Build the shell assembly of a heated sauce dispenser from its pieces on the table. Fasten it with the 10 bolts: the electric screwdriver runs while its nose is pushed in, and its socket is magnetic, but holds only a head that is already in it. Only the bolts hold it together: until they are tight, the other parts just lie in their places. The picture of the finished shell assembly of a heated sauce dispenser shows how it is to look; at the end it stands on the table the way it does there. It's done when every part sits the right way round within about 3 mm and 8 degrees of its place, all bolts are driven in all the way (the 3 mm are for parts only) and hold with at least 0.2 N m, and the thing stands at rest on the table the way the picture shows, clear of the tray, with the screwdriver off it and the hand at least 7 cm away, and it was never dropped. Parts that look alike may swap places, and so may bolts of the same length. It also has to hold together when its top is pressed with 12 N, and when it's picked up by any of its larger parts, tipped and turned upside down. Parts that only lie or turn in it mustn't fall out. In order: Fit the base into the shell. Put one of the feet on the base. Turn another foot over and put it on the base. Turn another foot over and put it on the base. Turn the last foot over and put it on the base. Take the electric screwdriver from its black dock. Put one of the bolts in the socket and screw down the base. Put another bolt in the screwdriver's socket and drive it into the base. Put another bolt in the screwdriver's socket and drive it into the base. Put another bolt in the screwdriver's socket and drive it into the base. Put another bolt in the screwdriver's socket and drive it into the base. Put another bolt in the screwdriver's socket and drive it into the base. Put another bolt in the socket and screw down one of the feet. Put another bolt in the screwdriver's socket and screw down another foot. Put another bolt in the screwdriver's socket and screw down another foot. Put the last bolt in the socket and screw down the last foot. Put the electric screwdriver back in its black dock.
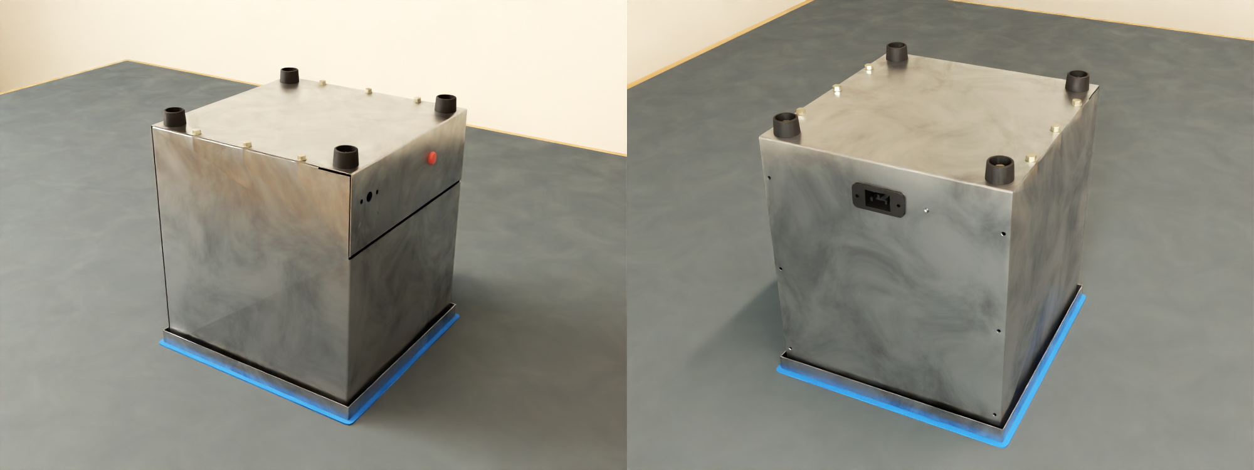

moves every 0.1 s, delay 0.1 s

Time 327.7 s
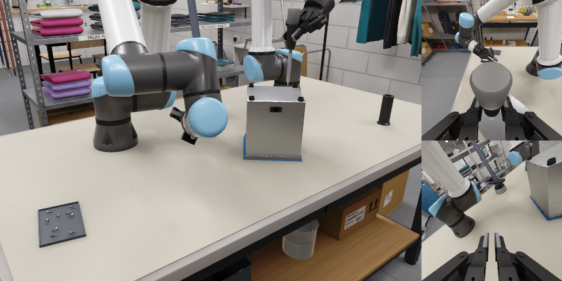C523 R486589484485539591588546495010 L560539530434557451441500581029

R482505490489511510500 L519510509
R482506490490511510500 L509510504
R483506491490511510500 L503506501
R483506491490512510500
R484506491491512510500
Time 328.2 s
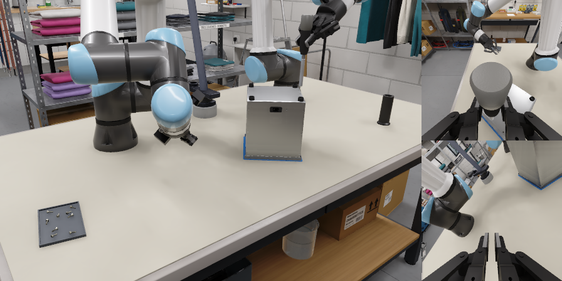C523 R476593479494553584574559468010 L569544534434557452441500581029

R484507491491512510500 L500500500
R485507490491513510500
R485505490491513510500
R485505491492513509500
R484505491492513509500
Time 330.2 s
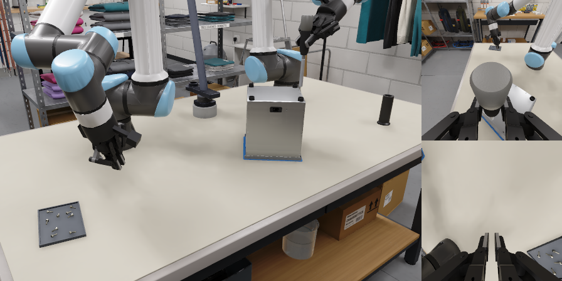C523 R442606459512591539459540418010 L569544534434557452441500581029

R484506490494515507500
R484506489494516507500
R485506490494516506500
R484506491494516506500
R482507492494516506500
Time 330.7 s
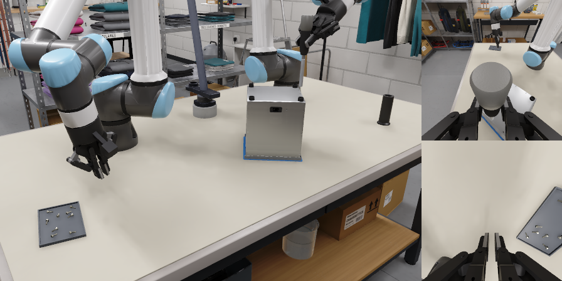C523 R433609453510596525432525431010 L569544534434557452441500581029

R481507491494516505500
R481507490494517505500
R479508489494517505500
R478509489493516505500
R476511487493516505500
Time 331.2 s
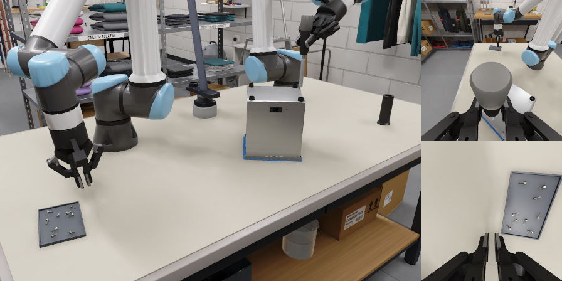C523 R422613448507599512412512454010 L569544534434557452441500581029

R476511486494515505500
R477513487496513504500
R479514489496510503500
R486516493
R494514497499501501500
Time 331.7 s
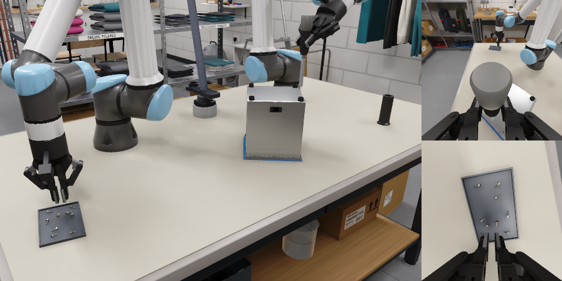C523 R410620441501600502402501478010 L569544534434557452441500581029

R499509499
R500503500
hold
hold
hold
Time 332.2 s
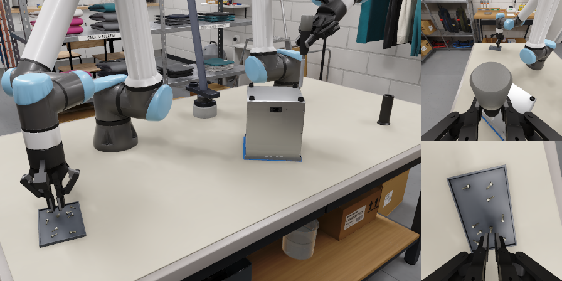C523 R408624441500600501402500479010 L569544534434557452441500581029

hold
hold
hold
hold
hold
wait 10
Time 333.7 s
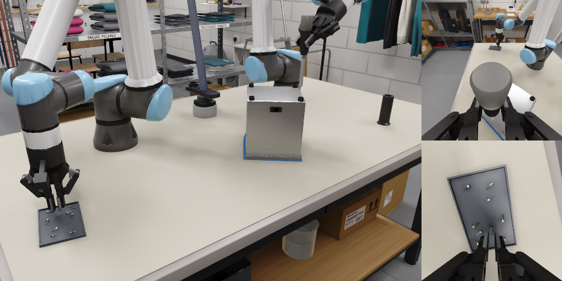C523 R408624441500600501402500479010 L569544534434557452441500581029

hold
hold
hold
hold
hold
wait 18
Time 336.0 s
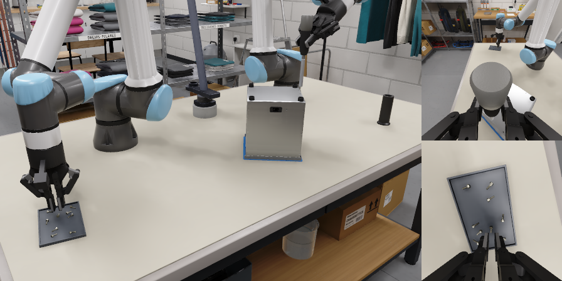C523 R408624441500600501402500479010 L569544534434557452441500581029

hold
hold
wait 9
R500501500 L500500500
R500503501 L500502500
R499505501 L500504500
